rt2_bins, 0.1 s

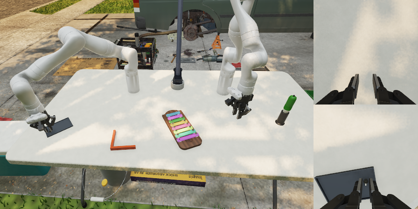R 528 -737 46, -11 -7 -99, 52 -86 0, 14. L 420 320 111, 0 0 -100, -91 -41 0, 30. Camera 1209 -29 790, -78 -9 -62, -9 100 -3

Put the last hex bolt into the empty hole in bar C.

0 128 128 126 128 128 128 213 128 128 128 128 128 128 166
